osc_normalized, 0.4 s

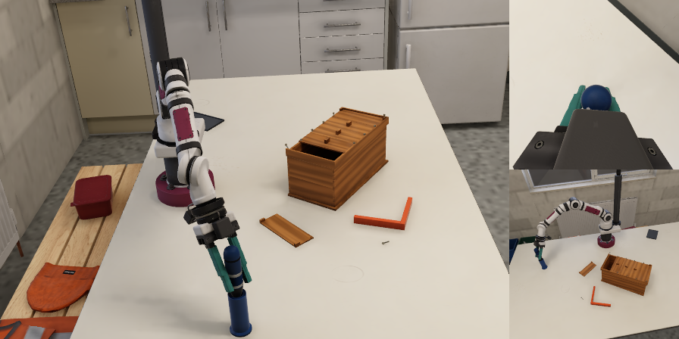R 209 -584 137, 32 -38 -87, -77 -64 0, 34. Camera 363 -1603 975, -8 87 -49, 100 5 -8

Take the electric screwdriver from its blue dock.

[0.012, 0.015, 0.458, 0.000, 0.000, 0.000, 1.00]
